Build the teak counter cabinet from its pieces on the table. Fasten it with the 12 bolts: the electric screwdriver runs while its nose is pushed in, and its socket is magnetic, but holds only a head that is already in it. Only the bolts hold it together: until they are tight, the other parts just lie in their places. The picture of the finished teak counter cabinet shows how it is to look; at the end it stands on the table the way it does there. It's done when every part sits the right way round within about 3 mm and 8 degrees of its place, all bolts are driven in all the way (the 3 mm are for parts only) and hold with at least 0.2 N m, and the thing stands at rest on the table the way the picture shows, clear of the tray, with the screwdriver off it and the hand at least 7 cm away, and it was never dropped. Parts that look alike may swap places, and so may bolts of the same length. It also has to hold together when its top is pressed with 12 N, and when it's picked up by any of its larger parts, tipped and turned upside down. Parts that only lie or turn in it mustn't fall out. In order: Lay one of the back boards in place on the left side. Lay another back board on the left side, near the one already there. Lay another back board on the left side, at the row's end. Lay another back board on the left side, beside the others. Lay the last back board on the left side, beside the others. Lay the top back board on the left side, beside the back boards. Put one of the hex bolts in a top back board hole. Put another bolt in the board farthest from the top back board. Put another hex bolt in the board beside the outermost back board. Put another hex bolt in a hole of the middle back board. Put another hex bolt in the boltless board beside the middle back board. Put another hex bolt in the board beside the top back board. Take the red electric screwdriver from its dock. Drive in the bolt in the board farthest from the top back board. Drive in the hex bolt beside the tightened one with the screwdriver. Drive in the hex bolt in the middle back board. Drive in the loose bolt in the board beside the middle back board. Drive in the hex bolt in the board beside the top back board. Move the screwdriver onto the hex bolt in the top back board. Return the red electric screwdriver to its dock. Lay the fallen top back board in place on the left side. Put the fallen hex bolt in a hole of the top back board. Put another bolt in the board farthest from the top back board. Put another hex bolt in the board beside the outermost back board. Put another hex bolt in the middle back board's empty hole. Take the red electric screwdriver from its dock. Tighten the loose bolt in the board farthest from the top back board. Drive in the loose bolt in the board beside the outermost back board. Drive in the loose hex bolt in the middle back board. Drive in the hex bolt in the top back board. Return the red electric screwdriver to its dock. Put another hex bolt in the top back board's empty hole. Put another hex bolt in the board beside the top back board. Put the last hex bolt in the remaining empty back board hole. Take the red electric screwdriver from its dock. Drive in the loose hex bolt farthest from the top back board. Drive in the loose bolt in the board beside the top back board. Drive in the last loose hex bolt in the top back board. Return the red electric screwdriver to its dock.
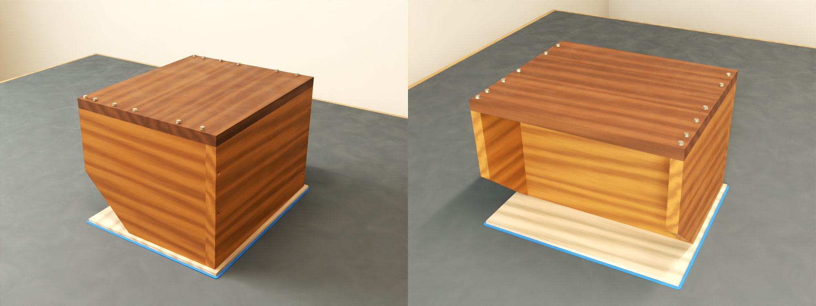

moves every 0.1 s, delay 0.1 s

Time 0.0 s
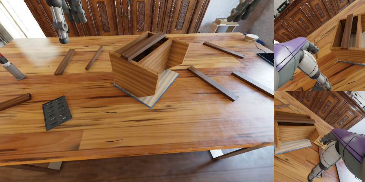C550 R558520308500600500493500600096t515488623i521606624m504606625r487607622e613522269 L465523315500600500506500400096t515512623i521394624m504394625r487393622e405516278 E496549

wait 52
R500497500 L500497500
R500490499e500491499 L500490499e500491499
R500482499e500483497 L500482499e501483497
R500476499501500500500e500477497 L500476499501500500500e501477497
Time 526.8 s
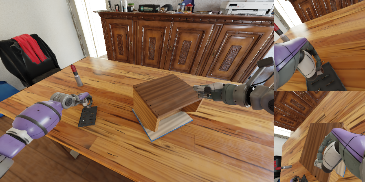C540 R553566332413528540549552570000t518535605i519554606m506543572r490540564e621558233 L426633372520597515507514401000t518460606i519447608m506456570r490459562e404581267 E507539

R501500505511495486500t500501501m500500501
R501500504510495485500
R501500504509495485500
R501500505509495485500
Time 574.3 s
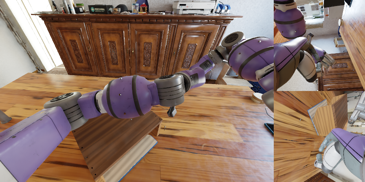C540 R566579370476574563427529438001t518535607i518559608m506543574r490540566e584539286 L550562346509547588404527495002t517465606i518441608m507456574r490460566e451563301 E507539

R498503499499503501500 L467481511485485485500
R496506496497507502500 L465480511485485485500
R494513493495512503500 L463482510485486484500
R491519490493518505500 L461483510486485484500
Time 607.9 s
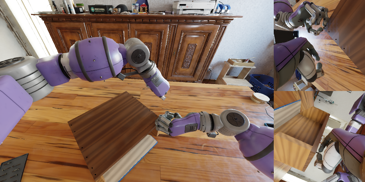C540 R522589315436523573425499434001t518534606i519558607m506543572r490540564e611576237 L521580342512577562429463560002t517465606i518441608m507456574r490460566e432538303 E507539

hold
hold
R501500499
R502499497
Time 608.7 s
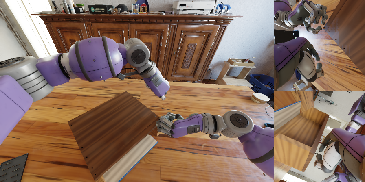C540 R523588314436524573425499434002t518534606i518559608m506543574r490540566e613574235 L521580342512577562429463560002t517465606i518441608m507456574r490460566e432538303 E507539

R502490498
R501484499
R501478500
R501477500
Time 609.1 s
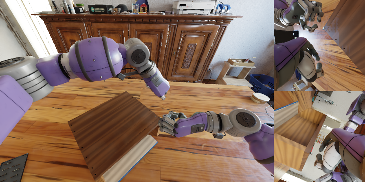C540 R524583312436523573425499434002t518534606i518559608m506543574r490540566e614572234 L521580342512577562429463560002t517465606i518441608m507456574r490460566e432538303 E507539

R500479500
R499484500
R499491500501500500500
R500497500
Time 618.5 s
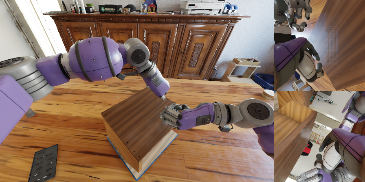C540 R524574312436523573425500434002t518534606i518559608m506543574r490540566e616568236 L522580342512577562429463560002t517465606i518441608m507456574r490460566e433538304 E507539

hold
hold
hold
hold
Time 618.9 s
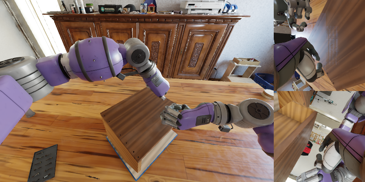C540 R524574312436523573425500434002t518534606i518559608m506543574r490540566e616568236 L521580342512577562429463560002t517465606i518441608m507456574r490460566e432538303 E507539

hold
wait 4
E502501
E518504
E548509
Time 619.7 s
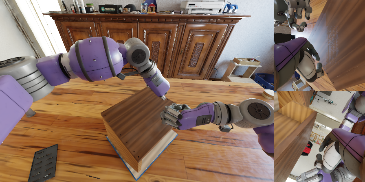C540 R525574312436523574424500435002t518534606i518559608m506543574r490540566e616568235 L522580342512577562429463560002t517465606i518441608m507456574r490460566e433538304 E507540

E580514
E602518
E606519
E588515
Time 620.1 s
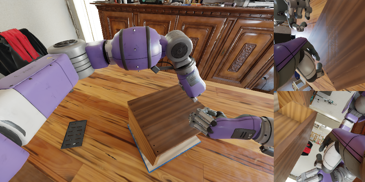C544 R551572300464523591407500463002t518534606i518559608m506543574r490540566e612567197 L559578329532577554453463580002t517465606i518441608m507456574r490460566e462537323 E526543

E556510
hold
hold
hold
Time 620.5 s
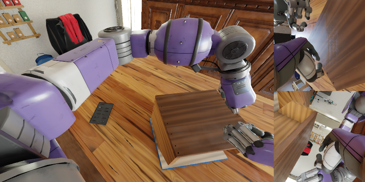C546 R567571286488523597401500487002t518534606i518559608m506543574r490540566e601566171 L582577312545577545474463589002t517465606i518441608m507456574r490460566e486536330 E541546

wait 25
L499500500
L494500501499501500500
L487500502499502500500
L473501503497504500500
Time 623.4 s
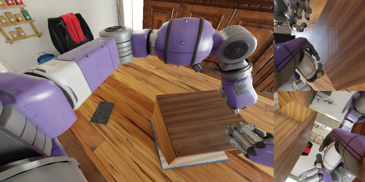C546 R568571285488523597401500488002t518534606i518559608m506543574r490540566e600566171 L581577311545578544475463590002t517465606i518441608m507456574r490460566e486536330 E541546

L460501505496505500500
L453501507495506500500
L452501507495507500500
L452501507495507501500e453501502
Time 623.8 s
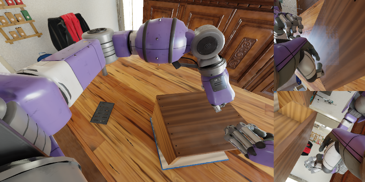C546 R568571285488523597401500488002t518534606i518559608m506543574r490540566e600566171 L566578313548579537482468593002t517465606i518441608m507456574r490460566e470538334 E541546

L451502507495507502500
L451505506495507503500
L454508505495506504500
L453509506495506504500
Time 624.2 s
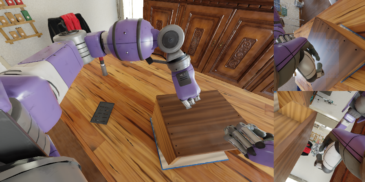C546 R568572285488523597401500488002t518534606i518559608m506543574r490540566e600566171 L545579316550582526492474596002t517465606i518441608m507456574r490460566e450540333 E541546

L453511506495506505500
L454513506496506506500
L455514506496506506500
L456516505496505507500
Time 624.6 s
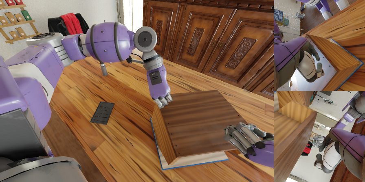C546 R568572285488523597401500488002t518534606i518559608m506543574r490540566e600566171 L524584318546587516502481598002t517465606i518441608m507456574r490460566e433540329 E541546

L455519505496504509500
L457520505496504509500
L459521505496504509500
L460525504497504511500
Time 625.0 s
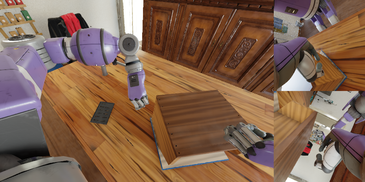C546 R568572285488523597401500488002t518534606i518559608m506543574r490540566e600566171 L504592320537592508511487599002t517465606i518441608m507456574r490460566e422540324 E541546

L461528504497503512500
L464529503496502512500
L464530503496502513500e498501499
L466533503497502514500
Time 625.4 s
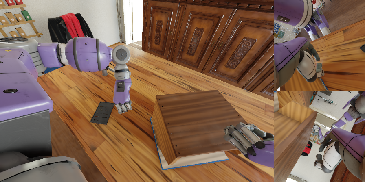C546 R568572285488523597401500488002t518534606i518559608m506543574r490540566e600566171 L487604321522597501517495598002t517465606i518441608m507456574r490460566e417540321 E541546

L469534503497501514500
L470537502496500515500
L473536501497500515500
L475536500497500515500
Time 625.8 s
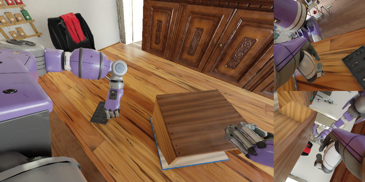C546 R568571285488523597401500488002t518534606i518559608m506543574r490540566e600566171 L471618322501600495519505598002t517465606i518441608m507456574r490460566e419543321 E541546

L477535501497499515500
L482527501498499512500
L489517500499500507500
L494508500500500503500
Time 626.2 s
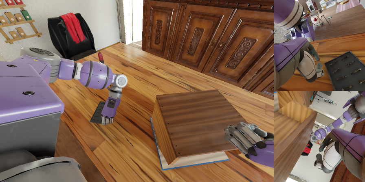C546 R568571285488523597401500488002t518534606i518559608m506543574r490540566e600566170 L461633322481598490516513598002t517465606i518441608m507456574r490460566e424549323 E541546

hold
hold
hold
hold
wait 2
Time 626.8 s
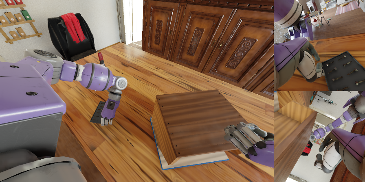C546 R568571285488523597401500488002t518534606i518559608m506543574r490540566e600566171 L459635322478597490516514598002t517465606i518441608m507456574r490460566e425550323 E541546

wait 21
L498502501500499500500
L494504502500497500500
L490506503500495500500
L487507503500493500500
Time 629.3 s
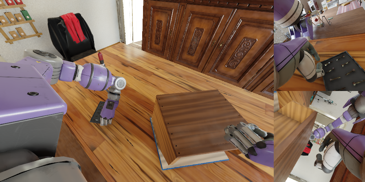C546 R568571285488523597401500488002t518534606i518559608m506543574r490540566e600566171 L458636322478597489512514598002t517465606i518441608m507456574r490460566e425551323 E541546

L489508503500494500500
L493508502500496500500
L496507501500498500500
L498506501
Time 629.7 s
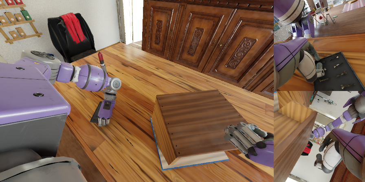C546 R568571285488523597401500488002t518534606i518559608m506543574r490540566e600566170 L454639323479597487505514599001t517465606i518441608m507456574r490460566e423551322 E541546

L499505500t500501501
L499506500
L499506500t500503503
hold
